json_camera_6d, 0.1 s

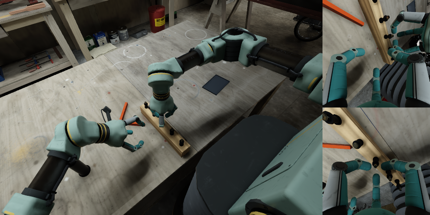R 5 49 675, 3 62 78, 84 41 -36, 26, tips 0 -21 132, 18 10 133, -18 11 132. L -93 99 604, 56 13 82, 46 -87 -18, 62, tips 0 39 147, 34 -19 146, -34 -19 146. Base. Camera 661, -5 -62 -78
{"right": {"position": [0.005, 0.049, 0.675], "rotation": [0.545, -0.666, 0.509, 0.838, 0.410, -0.361], "gripper": 0.026, "thumb": [0.000, -0.021, 0.132], "index": [0.018, 0.010, 0.133], "middle": [-0.018, 0.011, 0.132]}, "left": {"position": [-0.093, 0.099, 0.604], "rotation": [-0.686, -0.479, 0.548, 0.464, -0.868, -0.178], "gripper": 0.062, "thumb": [0.000, 0.039, 0.147], "index": [0.034, -0.019, 0.146], "middle": [-0.034, -0.019, 0.146]}, "base": [0.000, 0.000, 0.000]}

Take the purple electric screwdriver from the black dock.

{"right": {"position": [0.015, 0.025, 0.661], "rotation": [0.413, -0.639, 0.649, 0.908, 0.348, -0.235], "gripper": 0.026, "thumb": [0.000, -0.021, 0.132], "index": [0.018, 0.010, 0.133], "middle": [-0.017, 0.011, 0.132]}, "left": {"position": [-0.147, 0.089, 0.559], "rotation": [-0.799, -0.356, 0.485, 0.486, -0.857, 0.170], "gripper": 0.062, "thumb": [0.000, 0.039, 0.147], "index": [0.034, -0.019, 0.146], "middle": [-0.034, -0.019, 0.146]}, "base": [0.000, 0.000, 0.000]}
